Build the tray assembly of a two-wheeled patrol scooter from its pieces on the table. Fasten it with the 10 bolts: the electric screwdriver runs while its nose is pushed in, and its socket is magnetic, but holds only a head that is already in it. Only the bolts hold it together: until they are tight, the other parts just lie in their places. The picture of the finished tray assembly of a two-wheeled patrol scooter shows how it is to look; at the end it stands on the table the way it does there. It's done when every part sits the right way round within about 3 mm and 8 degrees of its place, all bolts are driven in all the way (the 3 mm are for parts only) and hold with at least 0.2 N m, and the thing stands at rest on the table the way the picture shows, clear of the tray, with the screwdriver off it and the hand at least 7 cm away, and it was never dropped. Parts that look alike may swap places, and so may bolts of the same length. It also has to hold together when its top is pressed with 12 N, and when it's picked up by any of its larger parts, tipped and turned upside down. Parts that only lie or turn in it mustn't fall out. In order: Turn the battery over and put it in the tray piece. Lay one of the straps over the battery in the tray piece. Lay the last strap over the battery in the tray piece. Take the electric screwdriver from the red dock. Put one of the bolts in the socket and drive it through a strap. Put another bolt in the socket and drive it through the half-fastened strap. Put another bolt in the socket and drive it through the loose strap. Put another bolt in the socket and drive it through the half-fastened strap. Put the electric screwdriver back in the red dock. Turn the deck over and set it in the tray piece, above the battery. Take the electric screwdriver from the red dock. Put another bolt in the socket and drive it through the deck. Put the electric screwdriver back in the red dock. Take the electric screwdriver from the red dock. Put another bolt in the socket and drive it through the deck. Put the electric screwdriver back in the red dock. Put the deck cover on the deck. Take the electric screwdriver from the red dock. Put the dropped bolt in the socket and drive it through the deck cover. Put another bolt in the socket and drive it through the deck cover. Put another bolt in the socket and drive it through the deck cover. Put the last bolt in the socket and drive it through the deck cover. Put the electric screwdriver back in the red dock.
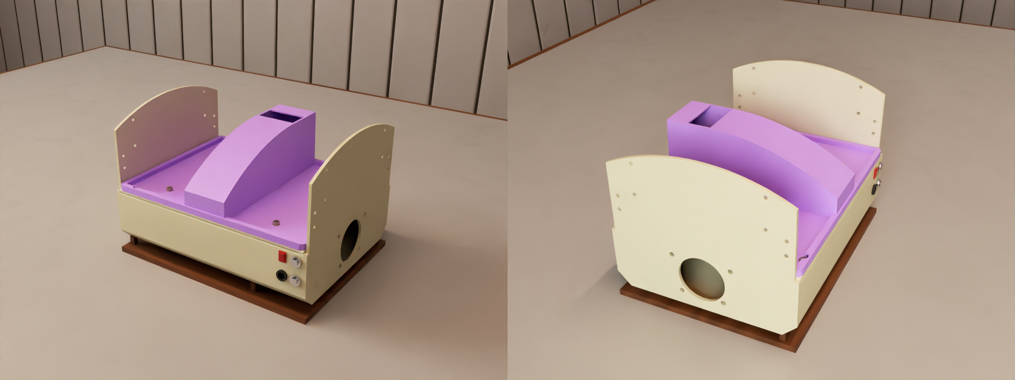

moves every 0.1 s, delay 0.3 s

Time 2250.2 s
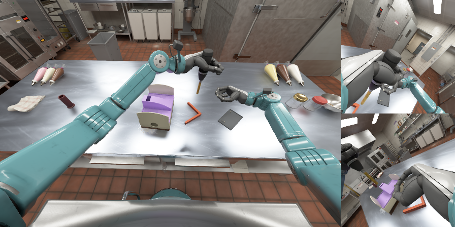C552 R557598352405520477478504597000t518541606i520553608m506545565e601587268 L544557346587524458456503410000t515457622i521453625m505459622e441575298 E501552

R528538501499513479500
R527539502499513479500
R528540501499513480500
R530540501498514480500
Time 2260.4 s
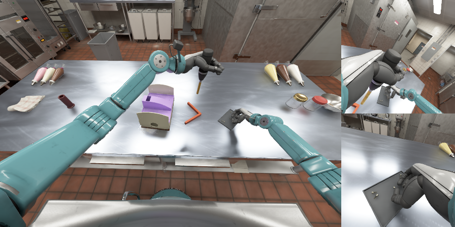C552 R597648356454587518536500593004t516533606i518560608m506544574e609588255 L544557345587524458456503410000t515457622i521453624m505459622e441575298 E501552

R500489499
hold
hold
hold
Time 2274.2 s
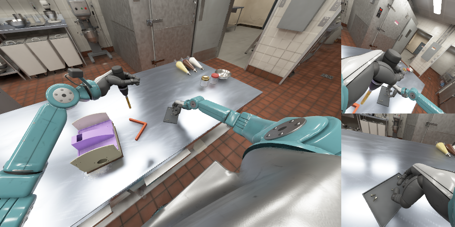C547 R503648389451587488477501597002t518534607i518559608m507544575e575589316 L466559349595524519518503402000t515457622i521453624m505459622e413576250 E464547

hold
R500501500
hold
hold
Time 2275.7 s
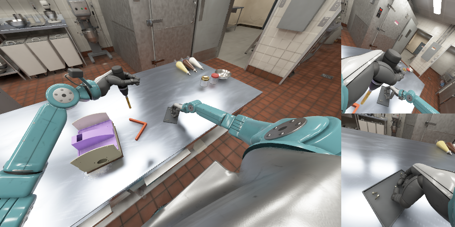C547 R502654390451586489478500598002t518534606i518559608m507544575e571592315 L466559349595524519518503402000t515457622i521453624m505459622e413576250 E464547

hold
Ri500501500
hold
Rt499500500
R501500500
hold
R501501501
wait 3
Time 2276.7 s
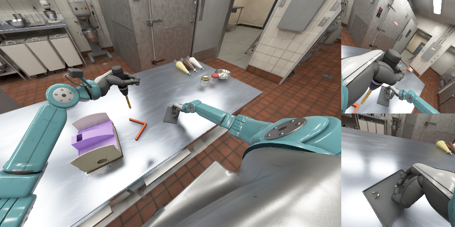C547 R502653389451587489478500598003t517534606i518560608m507544575e572592315 L466559349595524519518503402000t515457622i521453624m505459622e413576250 E464547

Ri500499500
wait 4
R500502499
Rt500502499i500497499m500500498
R500503499t501503498i501496498m500500497
Rm500500497
Rm500500497
Rt500501500m500500497
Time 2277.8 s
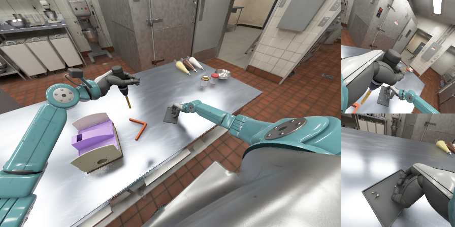C547 R502654389451587489478500598002t518535606i518559608m507544574e572592315 L466559349595524519518503402000t515457622i521453624m505459622e413576250 E464547

Rm500500497
Rt500501501i500499501m500500497
Rm500500497
Ri500499500m500500497
Rt499502500i500499500
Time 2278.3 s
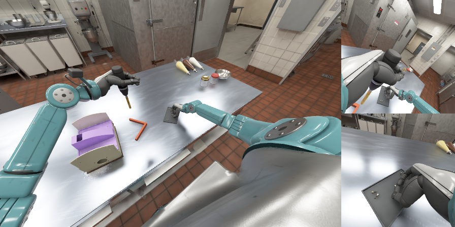C547 R502654389451587489478500598000t519538604i519555606m507544569e572592315 L466559349595524519518503402000t515457622i521453624m505459622e413576250 E464547

Ri500499500m500501498
Ri500499500
Ri500499500
hold
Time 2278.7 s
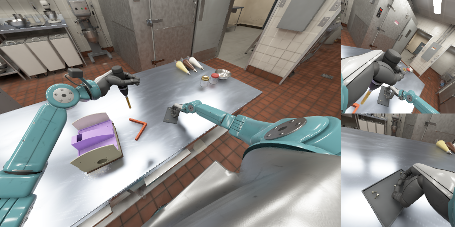C547 R502654389451587489478500598000t519539605i519554606m507544565e572592315 L466559349595524519518503402000t515457622i521453624m505459622e413576250 E464547

R500502500t500501500i500499500
hold
Ri500499500
hold
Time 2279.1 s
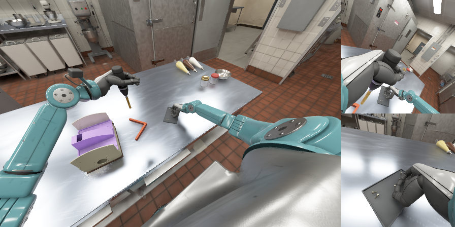C547 R502654389451587489478500598000t518540605i519553606m507545564e572592315 L466559349595524519518503402000t515457622i521453624m505459622e413576250 E464547

hold
Rt499502500i500499500 Lt512468482
R500502499499500500500 Li496532478
hold
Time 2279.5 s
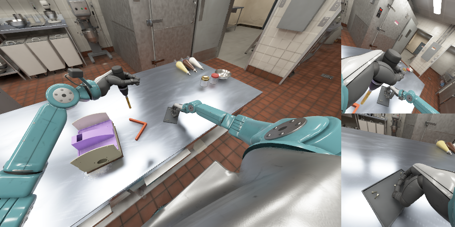C547 R502654390451587489478500598000t519540605i519553606m507545564e571592315 L466559349595524519518503402000t515457622i521453624m505459622e413576250 E464547

R500501500i500498500
R500500499
R500499499t500502499
R500498500
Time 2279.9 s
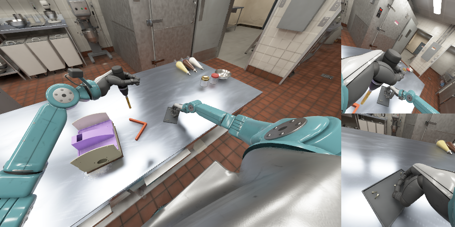C547 R502654389451586489478500598000t518540605i519553607m507545564e571592315 L466559349595524519518503402000t515457622i521453624m505459622e413576250 E464547

R500496500t500503499i500497499
R499494500
R499493500
R499491500i501497498
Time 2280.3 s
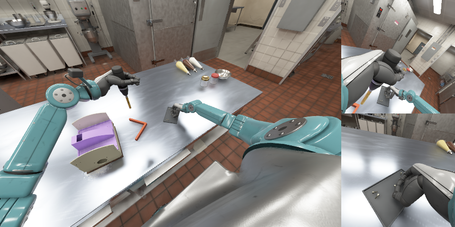C547 R502654389451587489478501598000t518540605i519553607m507545564e572591315 L466559349595524519518503402000t515457622i521453624m505459622e413576250 E464547

R500493500
R500497500
hold
hold
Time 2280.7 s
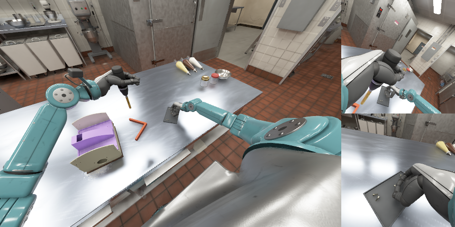C547 R502651389451587489478500598000t518540606i519553608m507545564e573591315 L466559349595524519518503402000t515457622i521453624m505459622e413576250 E464547

hold
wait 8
Rt501503498
hold
hold
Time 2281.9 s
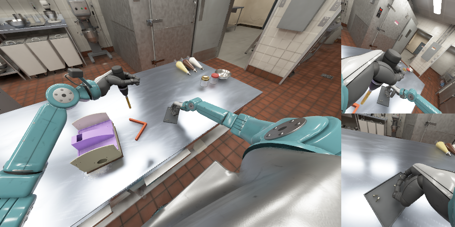C547 R502650389451586489478500598000t518540606i520553608m507545564e573590315 L466559349595524519518503402000t515457622i521453624m505459622e413576250 E464547

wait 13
Rt501503499
hold
hold
hold
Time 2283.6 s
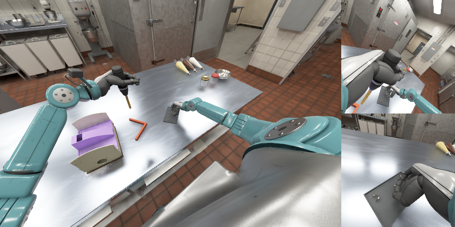C547 R502650389451586489478500598000t518540606i520553607m507545564e573590315 L466559349595524519518503402000t515457622i521453624m505459622e413576250 E464547

hold
hold
hold
hold
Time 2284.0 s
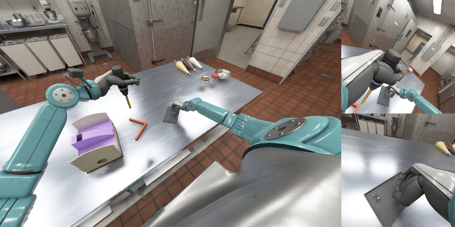C547 R502650389451586489478500598000t518540606i520553607m507545564e573590315 L466559349595524519518503402000t515457622i521453624m505459622e413576250 E464547

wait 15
R500499500
R499492500
R499482501
R498472497500500502500
R497464492499500505500
R493460487498501510500
R486458484497502515500
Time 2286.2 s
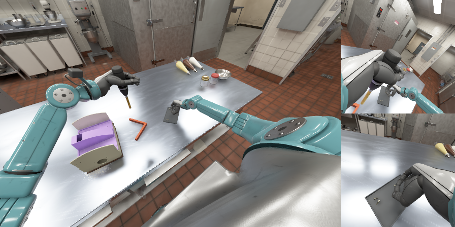C547 R501645389451586489478500598000t518540606i520553607m507545564e574590315 L466559349595524519518503402000t515457622i521453624m505459622e413576250 E464547

R482460482496502518500
R481462482497502519500
R480463481497501519500
R479463481497501519500
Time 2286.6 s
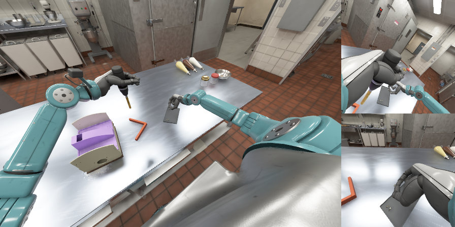C547 R497629385439579488480500598000t519540606i520553607m507545564e581587314 L466559349595524518518503402000t515457622i521453624m505459622e413576250 E464547

R479463480497502519500
R478464478497502518500
R476468477497502518500
R474474475497502519500
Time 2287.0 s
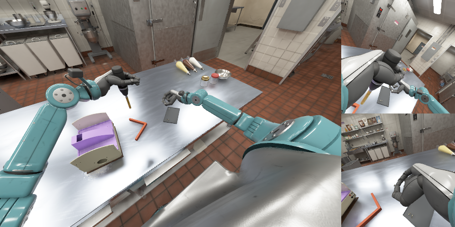C547 R487610376418556487483498599000t519540606i520553607m507545564e584589309 L466559349595524518518503402000t515457622i521453624m505459622e413576250 E464547

R470483472497502519500
R466493469498502519500
R463499468499502519500 L500493499
R462503467498502519500 L500484498
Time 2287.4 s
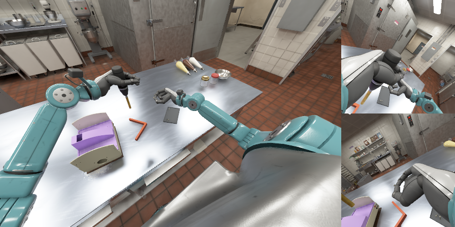C547 R476597365406531488487499599000t519540606i520553607m507545564e579598302 L466559349595524518518503402000t515457622i521453624m505459622e413576250 E464547

R464504467498502518500 L500473497500501500500
R466505468499502517500 L501465497
R475508477499501515500 L501467497501501500500
R489515489499501511500 L501477497501501501500
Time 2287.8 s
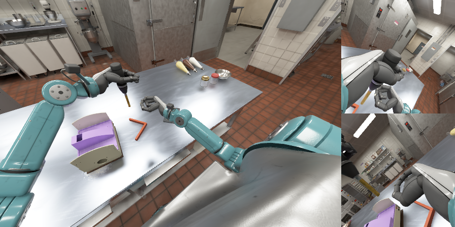C547 R460595352401503490490498600000t519540606i520553607m507545564e565610288 L466554348595524518518503402000t515457622i521453624m505459622e412575250 E464547

R498515498499500506500 L500487498500501501500
R501507500t500503498 L500494499
hold
R500500500500500500500 L500500500500500500500
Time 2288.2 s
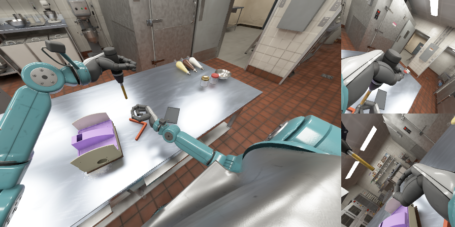C547 R451599344402484493493498600000t519540606i520553607m507545564e558612282 L467543347596524517517504401000t515457622i521453624m505459622e411569252 E464547

R500500500 L500500500
hold
hold
hold
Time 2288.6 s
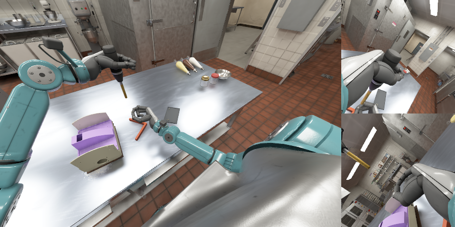C547 R451600344402483492492498600000t519540606i520553607m507545564e559612284 L467542347596523517516503401000t515457622i521453624m505459622e411568253 E464547

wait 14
Ri500498499
hold
hold
hold
hold
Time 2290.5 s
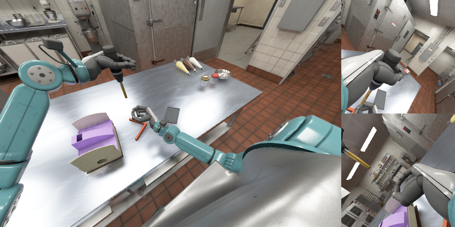C547 R451600344402483492492498600000t519540606i519553607m507545564e559612284 L467542347596523517516504401000t515457622i521453624m505459622e411568253 E464547

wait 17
L500502500
L500511502500497501500
L500521504500494501500
L499527505500493500500
L498529505500493500500
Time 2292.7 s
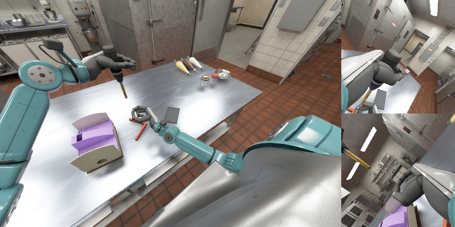C547 R451600344402483492492498600000t519540606i519553607m507545564e559612284 L467542347596523517516504401000t515457622i521453624m505459622e411569253 E464547

L498525503500494501500
L498518501500496501500
L499509500
hold
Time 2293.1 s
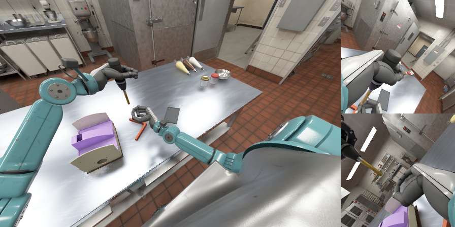C547 R451600344402483492492498600000t519540606i519553607m507545564e559612284 L466553349594523526526504403000t515457622i521453624m505459622e412575249 E464547

hold
hold
hold
hold
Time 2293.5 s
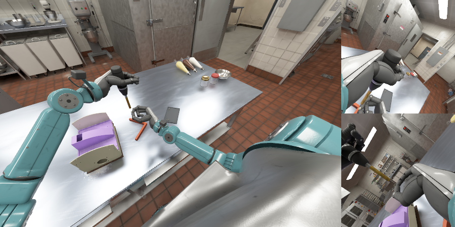C547 R451600344402483492492498600000t519540606i519553607m507545564e559612284 L466558350593523529529504404000t515457622i521453624m505459622e412578248 E464547

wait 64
L500502500499498501500
L501505499499496501500
L501506499500496500500
L500506499500496500500
L500505499e499503496
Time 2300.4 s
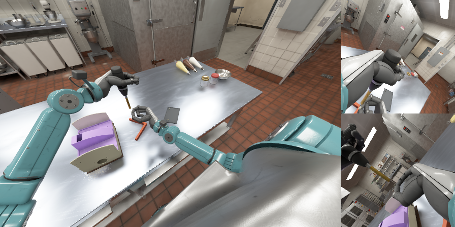C547 R451600344402483492492498600000t519540606i519553607m507545564e559612284 L466559350592524531531503405000t515457622i521453624m505459622e412578247 E464547

L500505500
L500504500500499501500
L500503500
L499501499
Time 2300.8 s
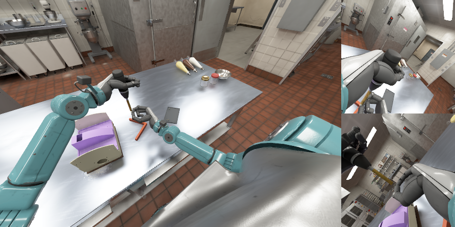C547 R451600344402483492492498600000t519540606i519553607m507545564e559612284 L466561350591523535535503406000t515457622i521453624m505459622e413581246 E464547

L498501499
hold
L500500499
L501500499
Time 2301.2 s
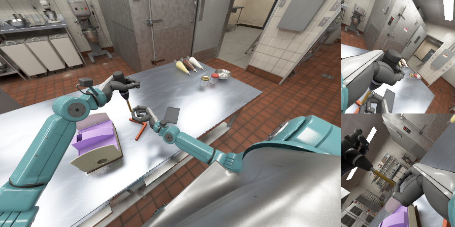C547 R451600344402483492492498600000t519540606i519553607m507545564e559612284 L465563350590524536536503407000t515457622i521453624m505459622e413582245 E464547

L502500499
L502499500
L501499501
L500499502
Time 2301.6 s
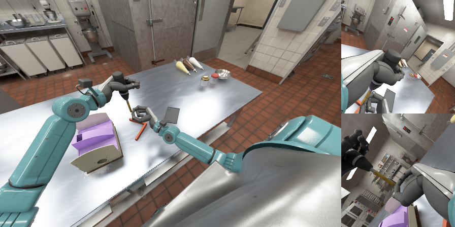C547 R451600344402483492492498600000t518540606i519553607m507545564e559612284 L465563349590524536536504407000t515457622i521453624m505459622e412582245 E464547

hold
hold
L499500500
hold
